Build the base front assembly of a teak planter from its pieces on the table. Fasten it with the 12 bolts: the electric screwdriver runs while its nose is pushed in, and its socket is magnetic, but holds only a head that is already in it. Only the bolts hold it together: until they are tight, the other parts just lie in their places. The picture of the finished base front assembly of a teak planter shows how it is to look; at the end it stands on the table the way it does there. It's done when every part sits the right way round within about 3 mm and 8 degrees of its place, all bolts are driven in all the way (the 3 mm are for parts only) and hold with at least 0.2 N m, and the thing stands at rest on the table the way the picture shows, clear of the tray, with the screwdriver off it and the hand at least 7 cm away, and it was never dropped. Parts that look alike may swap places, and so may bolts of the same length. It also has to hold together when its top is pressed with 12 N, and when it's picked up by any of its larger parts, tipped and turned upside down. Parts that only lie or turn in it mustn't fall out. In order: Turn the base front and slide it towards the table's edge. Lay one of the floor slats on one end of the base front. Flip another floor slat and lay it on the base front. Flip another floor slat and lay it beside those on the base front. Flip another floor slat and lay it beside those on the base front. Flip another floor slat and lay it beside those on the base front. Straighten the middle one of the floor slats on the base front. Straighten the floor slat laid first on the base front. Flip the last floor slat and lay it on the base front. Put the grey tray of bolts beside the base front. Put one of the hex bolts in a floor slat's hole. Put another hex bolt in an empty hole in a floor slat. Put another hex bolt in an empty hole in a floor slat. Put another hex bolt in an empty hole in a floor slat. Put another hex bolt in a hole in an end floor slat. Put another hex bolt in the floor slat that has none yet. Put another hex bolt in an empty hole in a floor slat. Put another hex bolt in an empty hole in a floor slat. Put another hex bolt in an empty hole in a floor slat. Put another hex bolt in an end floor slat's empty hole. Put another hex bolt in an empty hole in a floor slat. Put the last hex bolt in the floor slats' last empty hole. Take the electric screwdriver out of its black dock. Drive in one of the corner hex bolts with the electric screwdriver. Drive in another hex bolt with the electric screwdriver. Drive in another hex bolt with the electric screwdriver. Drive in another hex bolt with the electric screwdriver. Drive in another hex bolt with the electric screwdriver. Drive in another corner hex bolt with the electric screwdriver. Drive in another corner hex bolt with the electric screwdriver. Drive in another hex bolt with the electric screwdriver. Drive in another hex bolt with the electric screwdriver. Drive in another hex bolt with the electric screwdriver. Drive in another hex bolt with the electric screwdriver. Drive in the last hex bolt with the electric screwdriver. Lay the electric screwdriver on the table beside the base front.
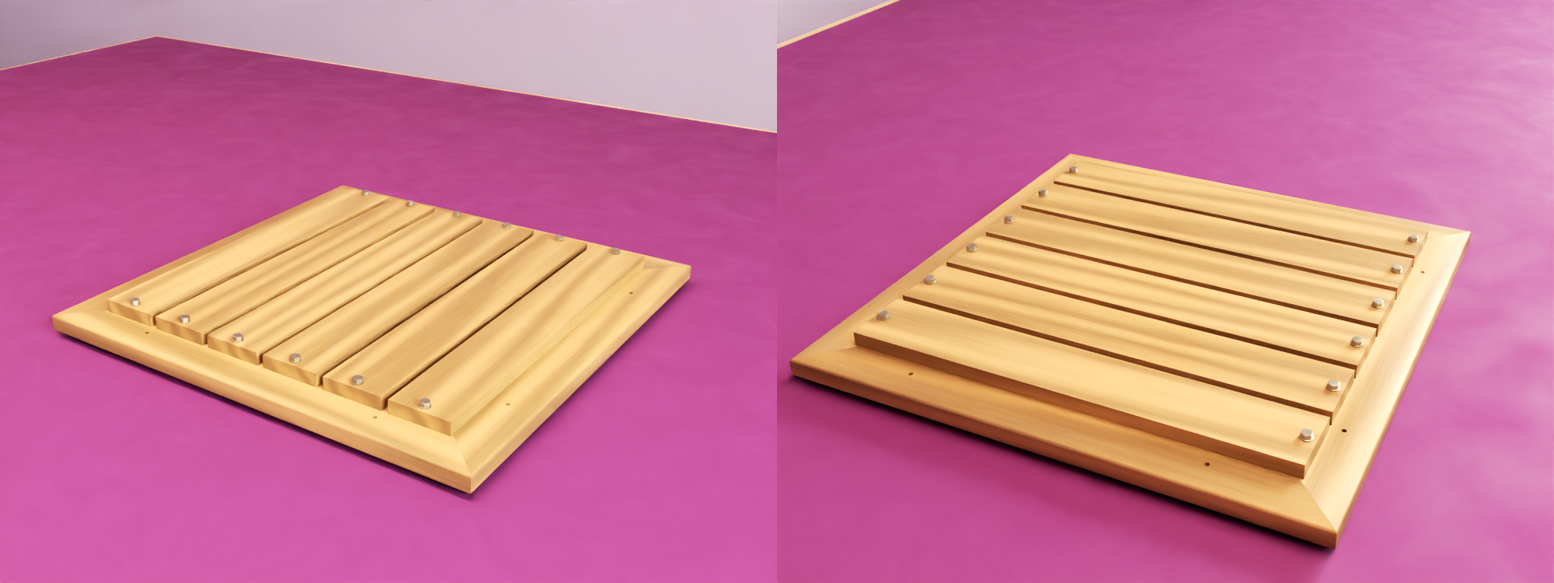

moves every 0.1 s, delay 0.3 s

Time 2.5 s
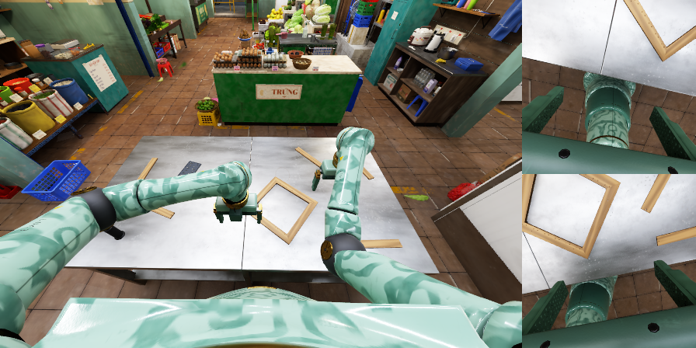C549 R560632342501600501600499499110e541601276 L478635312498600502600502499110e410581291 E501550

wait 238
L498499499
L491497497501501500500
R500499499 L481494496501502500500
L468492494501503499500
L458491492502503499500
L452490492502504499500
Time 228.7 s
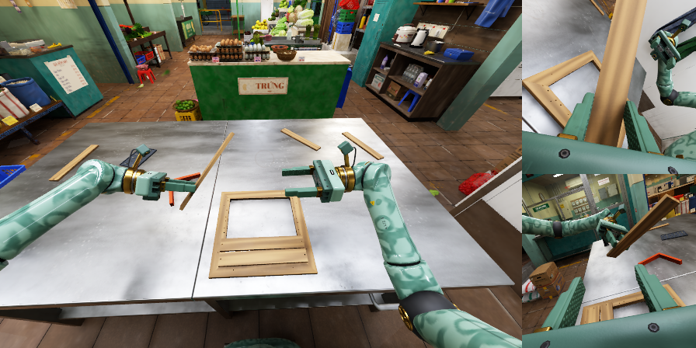C544 R509582325400503499499508600064e577610260 L451596331594530518533446422038e374577253 E498545

R488492501502499509500 L548489494524504483500
R490493501502500507500 L544491495522504484500
R493495501501500505500 L537493496519503487500
R496497501501500504500 L527496497514502491500e537518502
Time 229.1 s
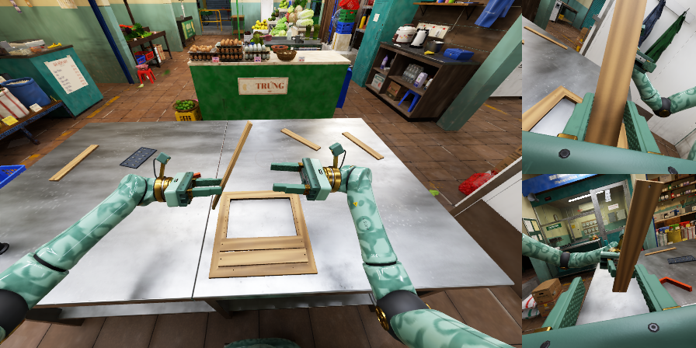C544 R502579326401487497496504600064e567612260 L471592329599502515515472405038e388593254 E498545

R497498500 L516498497508501494500
L507499497
hold
hold
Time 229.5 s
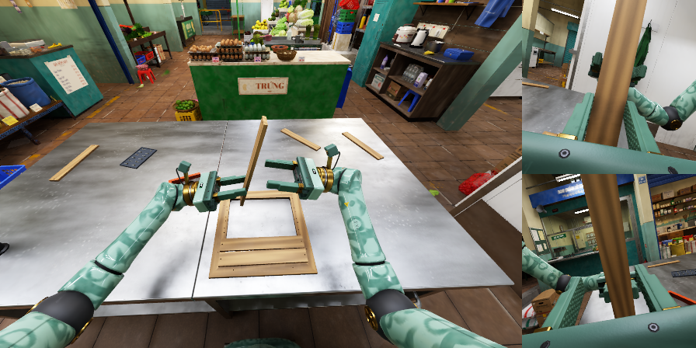C544 R499576327403478496495501600064e561612261 L488589328597478507507499400038e409606256 E498545

hold
L501499500501500500500
hold
hold
L500500499
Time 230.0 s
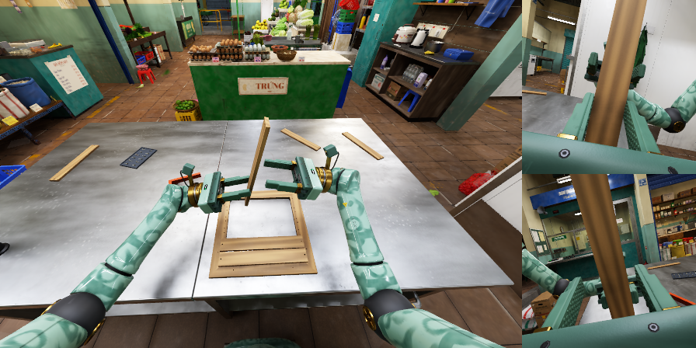C544 R499577327403478496495501600064e561612261 L489589327597477507507500400038e409606256 E498545

R500499499
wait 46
R499499500
R496498501500499500500
R492497501
R489496501501499500500
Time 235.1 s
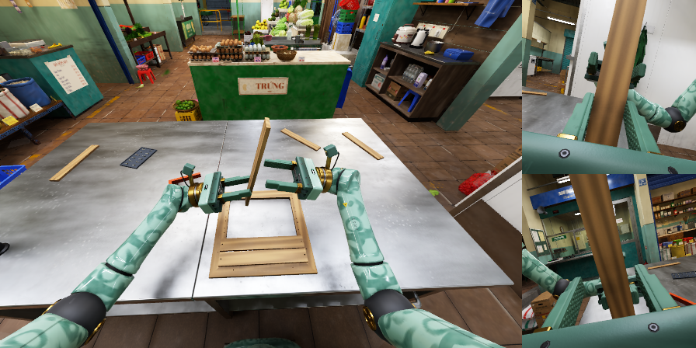C544 R499576327403478496495501600064e561612261 L489589327597477506507501400038e410606256 E498545

R488496500501499500500
R491497500500499500500
R494498500
hold
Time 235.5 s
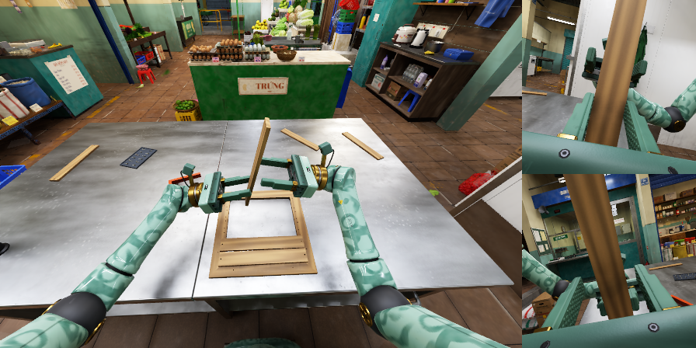C544 R494575328403478494494500600064e559611263 L489589327597477506507501400038e410606256 E498545

hold
R500499499500500500460
R500500499500500500460
R500500499500500500460
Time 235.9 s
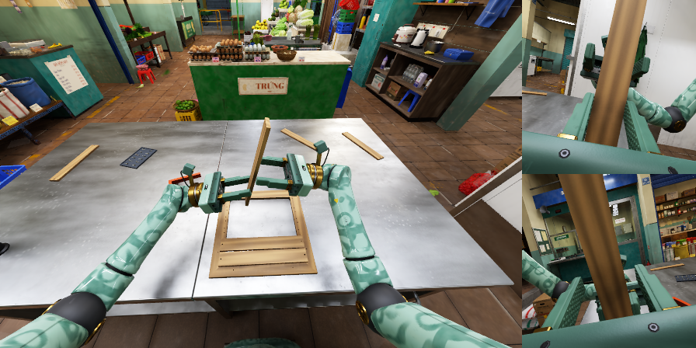C544 R493575328403478494493500600064e558611263 L489589327597477506507501400038e410606256 E498545

R501500499500500500490
R501499500500500500490
R500499500500500500490
hold
R500500499
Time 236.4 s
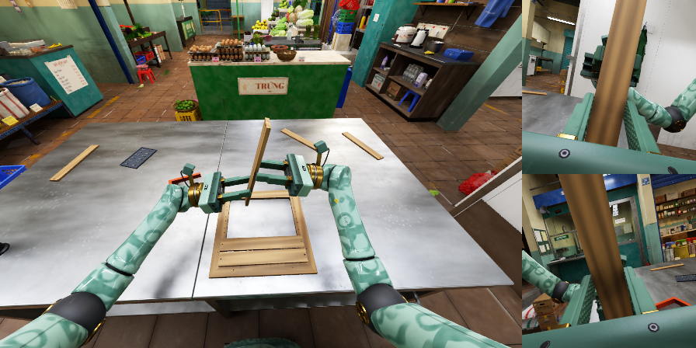C544 R493575328403478494493501600038e558611263 L489589327597477506507501400038e410606256 E498545

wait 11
L500499500500500500526
hold
hold
hold
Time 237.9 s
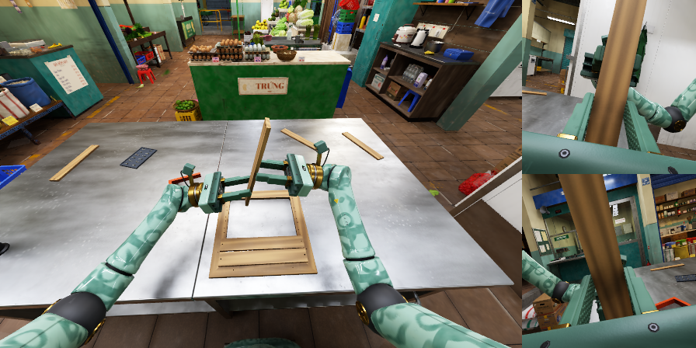C544 R493575328403478494493501600038e558611263 L489589327597477506507501400038e409606256 E498545

hold
L495501498
L487503498
L476505498500500501500e490500493
L466507497499500502500e489500490
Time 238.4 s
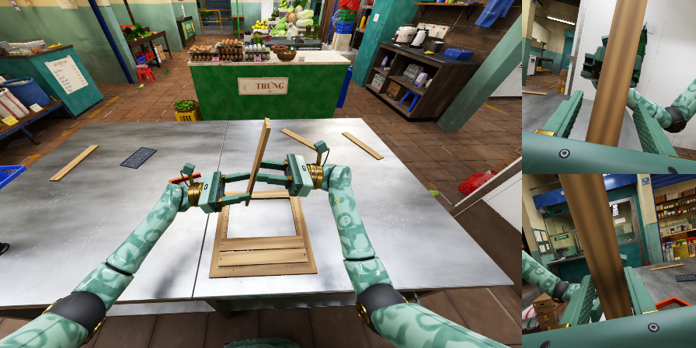C544 R493575327403478494493501600038e558611263 L488589327597477506507501400064e409606256 E498545

L460509495497500508500
L458511492495499516500
L460513490493498522500
L464514490492497526500
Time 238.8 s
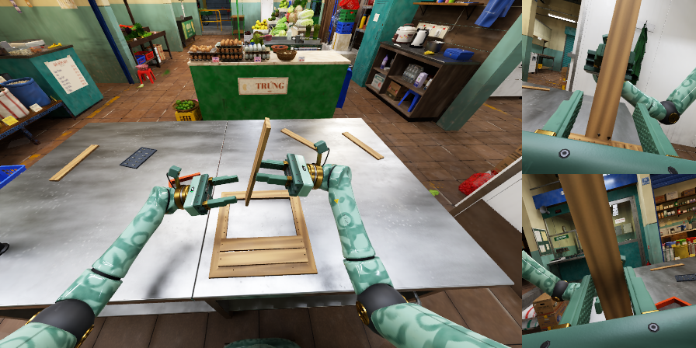C544 R493575327403478494493501600038e558611263 L475592326598482507507499400064e402605252 E498545

R500502499500500497500 L465514491491496529500
R499507499501500493500 L462515490491495530500
R498515498501500485500 L459514488491494531500
R498524497501500477500e517496507 L457513487491494531500
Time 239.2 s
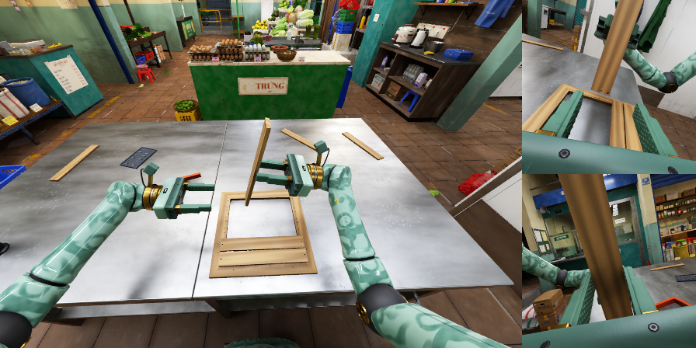C544 R493575327402479494493501600038e559611263 L459598322597520512514490401064e383593246 E498545

R499530495501500472500 L457512488491493530500
R499531494501500470500 L460510489492493528500
R500531494501500469500 L460510489493492529500
R501531494501500469500e515487516 L457511489493491530500
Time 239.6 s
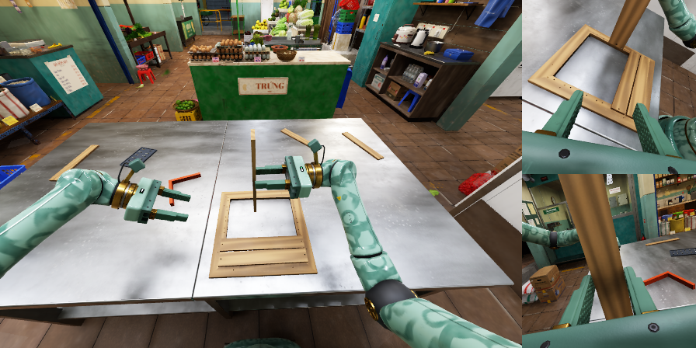C544 R492584326401509494494501600038e565609266 L441604317577562515529486405064e369575242 E498545

R502531494502500470500 L457511489494491530500
R503531495502500469500 L459510490495491528500
R504529495501500470500 L467507492496493522500
R504527495501500471500 L477504494497495515500
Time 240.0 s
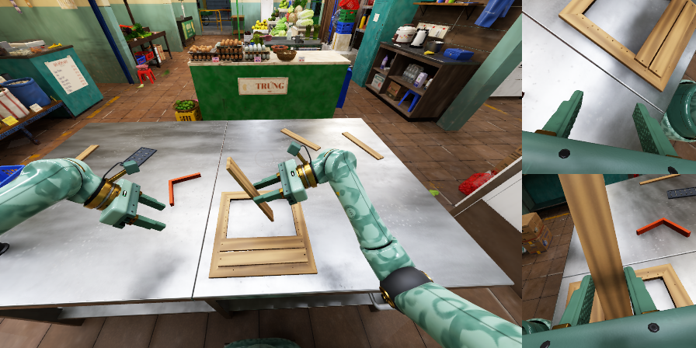C544 R492598324414551494494501600038e572604272 L424609312543589515546493411064e364563241 E498545

R505527495501500471500e495483521 L487502496498497509500
R506527496502501471500
R506527495502501470500 L500500499
R506527494501500469500
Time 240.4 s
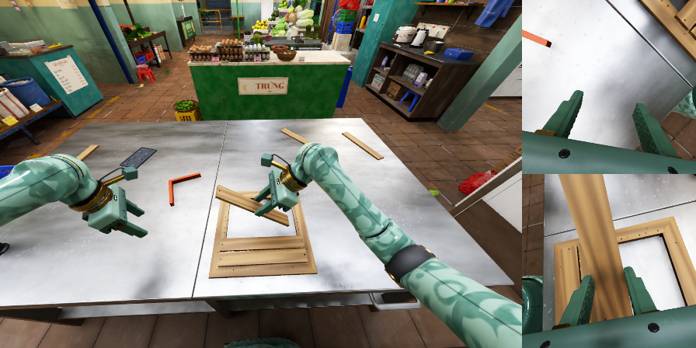C544 R493611322445583496495501600038e573597281 L413611310519597513554501416064e363560241 E498545

R505525495501500472500 L500500499
R504524496501500477500e479490512
R503523497501500485500
R501522498501500493500
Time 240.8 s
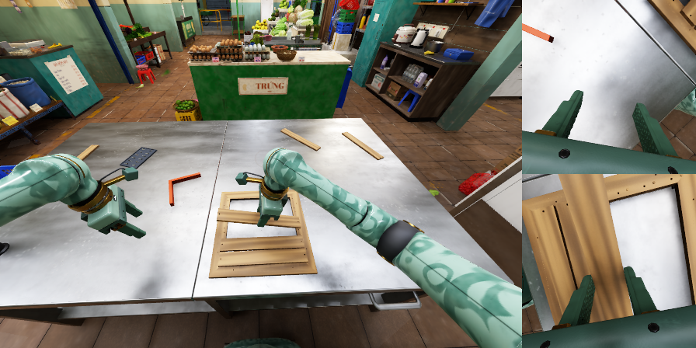C544 R495623320485599499496500600038e567589290 L412612310518597513554501416064e363560241 E498545

R500518499500500498500
R500513498
R500507499500500500500
hold
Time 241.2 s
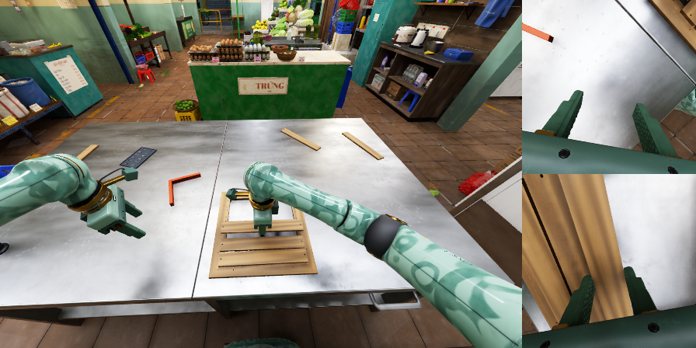C544 R496632319499600500496500600038e561590289 L412611309518597513554501416064e363560241 E498545

hold
hold
hold
hold
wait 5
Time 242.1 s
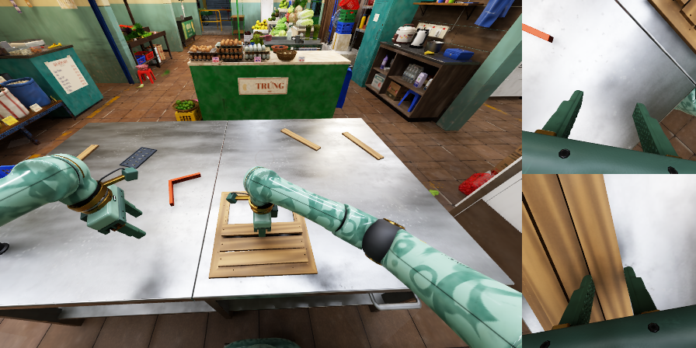C544 R496634319499600500496500600038e561591289 L412611309518597513554501416064e363560241 E498545

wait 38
R500500499
R499501499498500500500
R499502499497500500500
R499502500497500500500
R499504500498500500500
R500504500498500499500
R500503499
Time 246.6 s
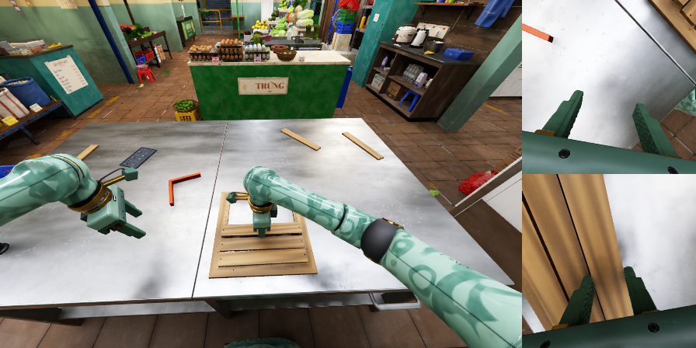C544 R496635319499600496496504600038e560591289 L412612309518597513554501416064e363560241 E498545

hold
hold
R500500500500500500500
hold
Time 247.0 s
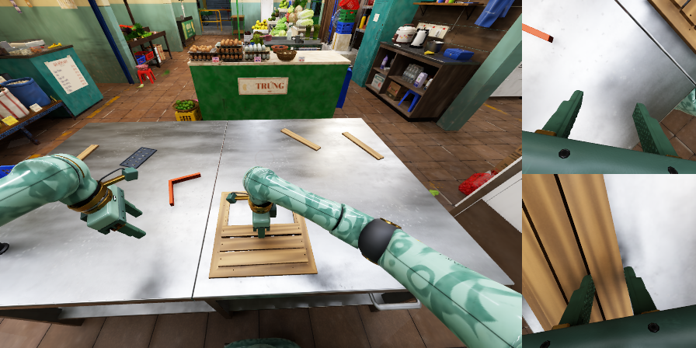C544 R496636319500600495496505600038e559591289 L412611310518597513554501416064e363560241 E498545

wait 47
R500500499500500500514
R500500499500500500509
hold
hold
R500498500
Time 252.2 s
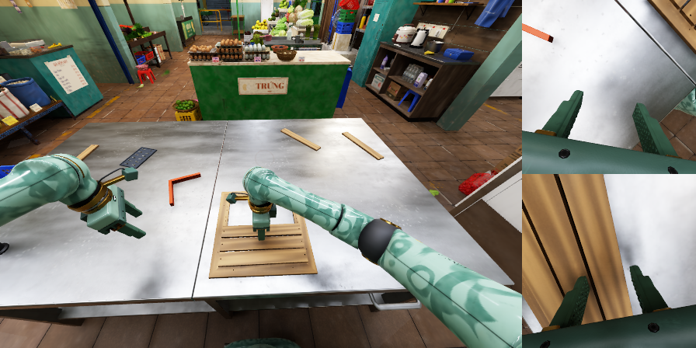C544 R495636319500600495496505600047e559591289 L412611309518597513554501416064e363560241 E498545

R500493500
R501486500
R503478499e505491507
R510475498500502501525
R521478498501505502500
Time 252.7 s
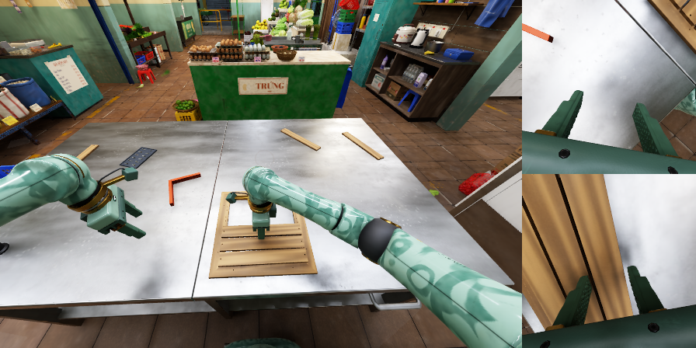C544 R495634319500600495497505600047e560589290 L412611309518597513554501416064e363560241 E498545

R533484499502506502500
R542489498502508502500
R546492498502509503500e546499486
R547494497501509503500
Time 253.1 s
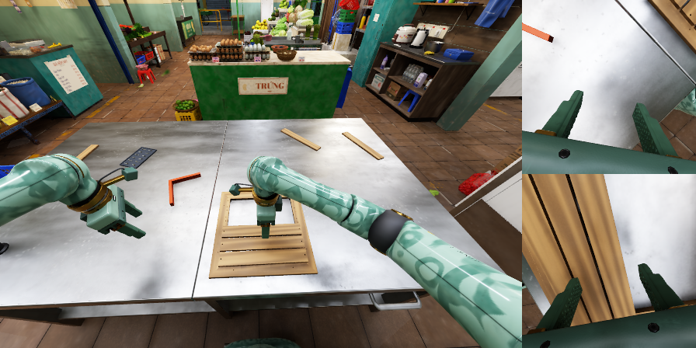C544 R502625319498600497501503600072e570585292 L412611309518597513554501416064e363560241 E498545

R545493498501508503500
R545490498502509503500e541495480
R544490498502509503500
R544491497501509503500
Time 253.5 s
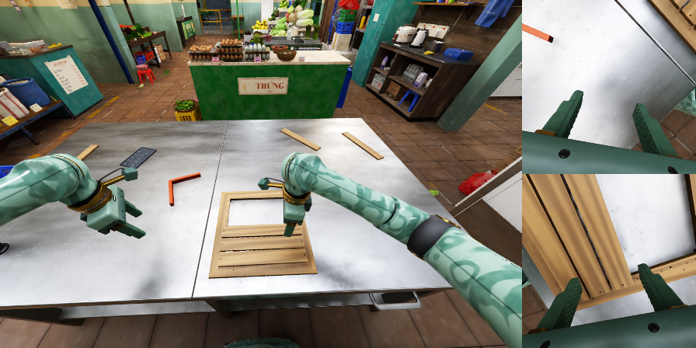C544 R521622318493600500513501599072e589584285 L412611310518597513554501416064e363560241 E498545

R545492497501509503500
R547493498501508503500e535491469
R549493499501508503500
R549492499501509504500
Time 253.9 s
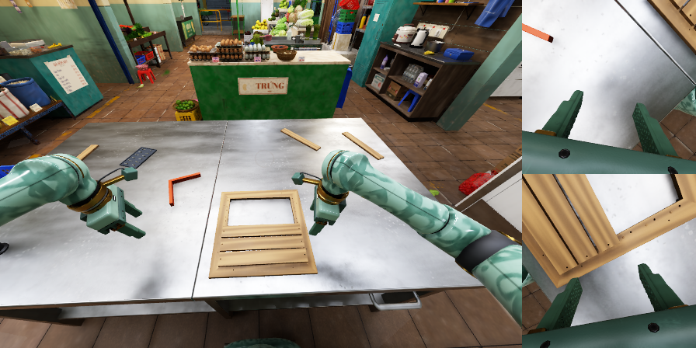C544 R540617317488599504526499597072e606581275 L412611309518597513554501416064e363560241 E498545

R547492498501510504500
R542492498501509503500e524483470
R533493499501506502500
R522495499501504502500
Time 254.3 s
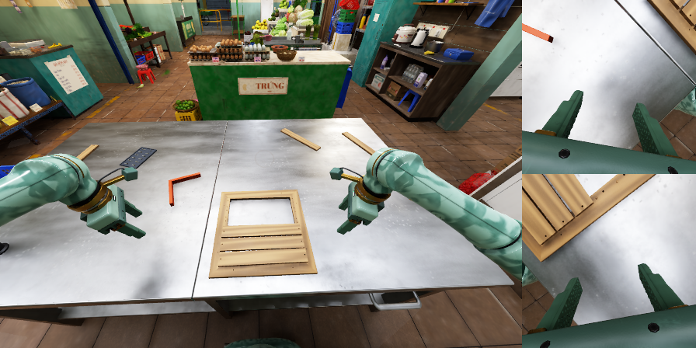C544 R560614317483598508538499592072e620575261 L412611309518597513554501416064e363560241 E498545

R513497499500503501500
hold
hold
hold
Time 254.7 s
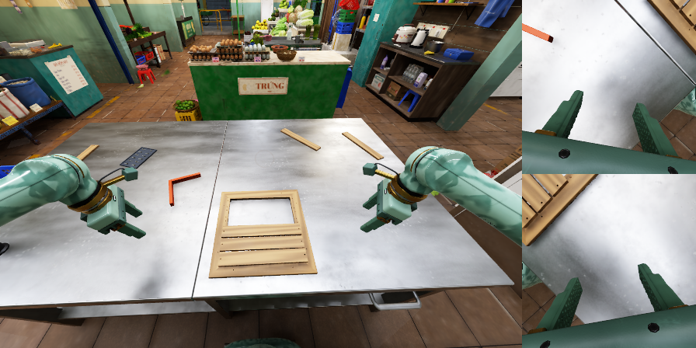C544 R573612317481598510546500589072e626570253 L412612310518597513554501416064e363560241 E498545

hold
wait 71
B500497503
B499489509
B497478518
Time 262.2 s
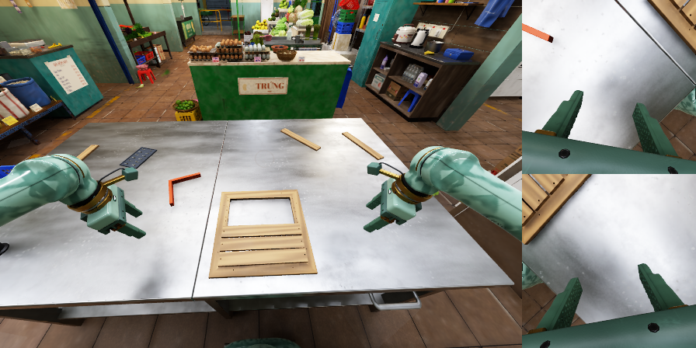C544 R573612317481598510547500588072e626569253 L412612310518597513554501416064e363560241 E498545

B496467527
B496459535
B496454539
B496450542
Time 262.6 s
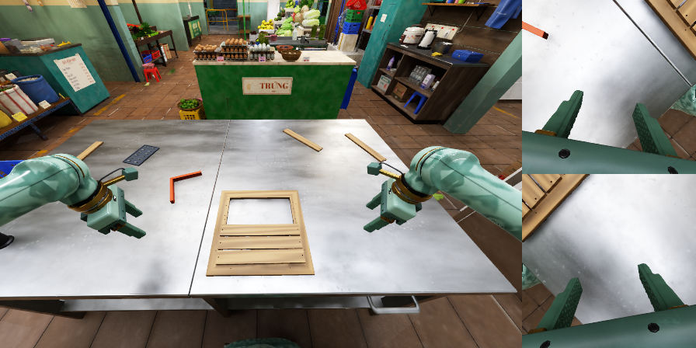C544 R574612317481598510547500588072e626569253 L413612310518597513554501416064e363560241 E498545

B496450542
B495452541
B495457536
B497465529
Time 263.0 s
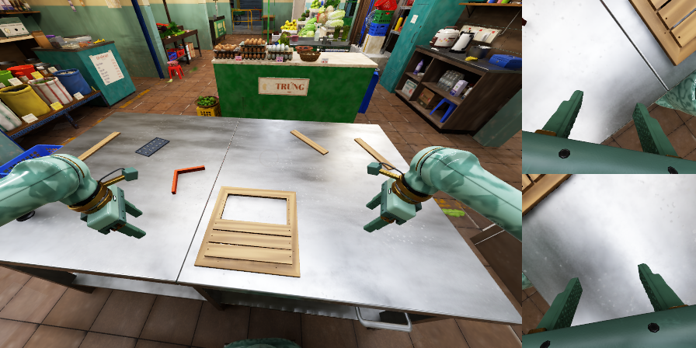C544 R573612317481598510547500588072e626569253 L412611310518597513554501416064e363560241 E498545

R499499500 B498474522
B498485512
B498493506
B496491508
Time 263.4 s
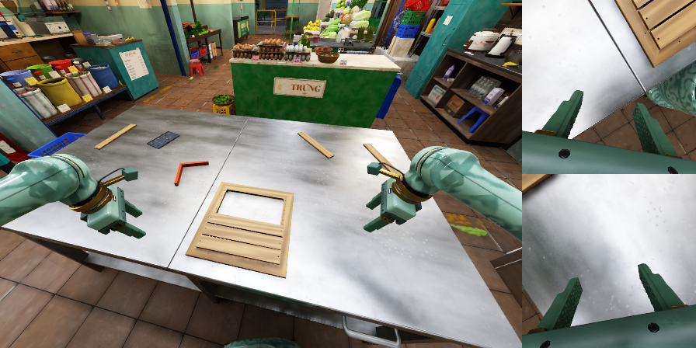C544 R573612317481598510547500588072e625569253 L412611309518597513554501416064e362560241 E498545

B493483515
B490474523
B487466530
B485460536
